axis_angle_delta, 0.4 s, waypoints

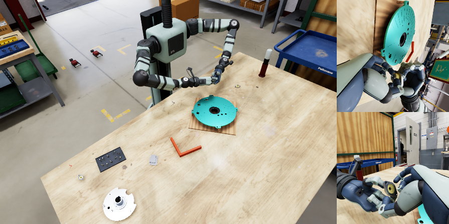R 458 20 134, -7 89 -45, 90 24 35, 23, tips 13 15 91, 14 64 91, 5 37 62, -9 34 55. L 456 16 136, 5 -91 41, -41 36 84, 5, tips 15 -27 90, 15 -50 92, 5 -38 53, -9 -36 47. Base. Camera 1137 -876 983, -56 41 -72, 65 75 -7

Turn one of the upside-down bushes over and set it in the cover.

right position: 0.0 0.3 -0.1; rotation: 0.43 -0.28 -0.86 0.2; gripper: 2.0; thumb: 0.0 0.3 0.0; index: 0.0 -0.3 0.1; middle: 0.0 0.0 0.0; ring: 0.0 0.0 0.0
left position: 0.0 0.0 0.0; gripper: 0.0; thumb: 0.1 -0.5 -0.2; index: 0.1 0.5 -0.2; middle: 0.0 0.0 0.0; ring: 0.0 0.0 0.0
